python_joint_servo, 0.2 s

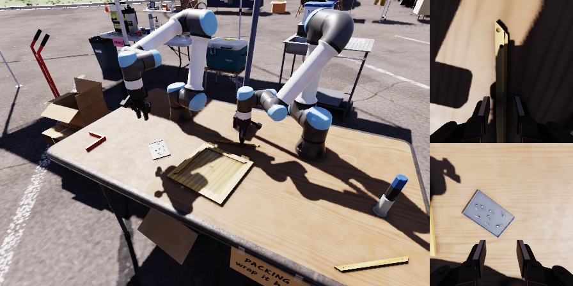R joints -11 -17 123 105 90 -11, 432 -360 221, 0 0 -100, 0 -100 0, 40. L joints 50 0 143 143 90 -24, 170 77 36, 0 0 -100, 97 26 0, 31. Camera 1122 430 773, -70 -39 -60, -47 88 -3
right.servo_j([-0.199, -0.293, 2.141, 1.835, 1.575, -0.196])
right.gripper.move(0.040)
left.servo_j([0.881, -0.009, 2.498, 2.488, 1.571, -0.425])
left.gripper.move(0.031)

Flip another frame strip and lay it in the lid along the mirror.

left.servo_j([0.881, 0.014, 2.505, 2.518, 1.571, -0.425])
